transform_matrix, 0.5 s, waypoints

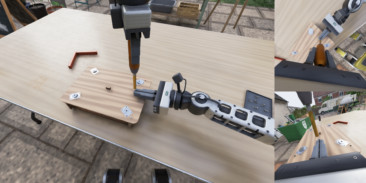R 394 -1 85, 31 94 -13, 95 -31 0, 2. L 395 8 250, -1 0 -100, -99 -17 1, 30. Base. Head 0 52. Camera 115 0 449, 62 0 -79, 0 -100 0
right matrix: 0.039 0.950 0.310 0.394 0.120 -0.312 0.942 -0.001 0.992 0.001 -0.127 0.085; gripper: 0.002
left matrix: 0.172 -0.985 -0.006 0.395 -0.985 -0.172 0.004 0.008 -0.005 0.006 -1.000 0.250; gripper: 0.030
base: 0.000 0.000 0.000
head: 0.000 0.907

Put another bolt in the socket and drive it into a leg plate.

right matrix: 0.039 0.950 0.310 0.394 0.120 -0.312 0.942 -0.001 0.992 0.001 -0.126 0.085; gripper: 0.000
left matrix: 0.170 -0.985 -0.004 0.397 -0.985 -0.170 0.003 0.008 -0.004 0.003 -1.000 0.249; gripper: 0.000
head: -0.002 0.907
